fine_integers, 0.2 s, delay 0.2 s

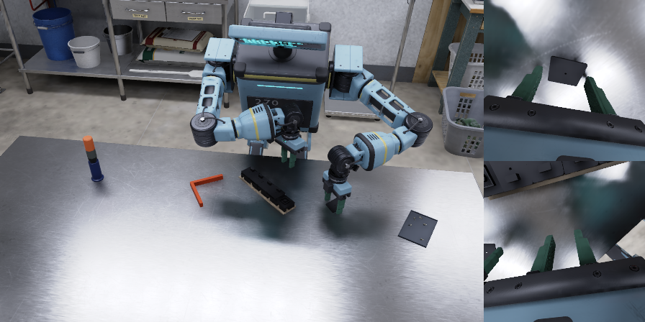R 325 56 92, 0 0 -100, -70 -72 0, 32. L 456 233 19, 0 0 -100, 85 52 0, 68. Base. Camera 1673 74 1133, -78 -11 -61, -14 99 0
32480,5554,9200,-29092,11767,20,3193,45641,23313,1860,-15313,-27396,-42,6797,0,0,0

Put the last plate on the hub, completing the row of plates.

32478,5561,9169,-29094,11761,19,3193,45677,23261,1391,-15323,-27393,-44,6797,0,-16,0
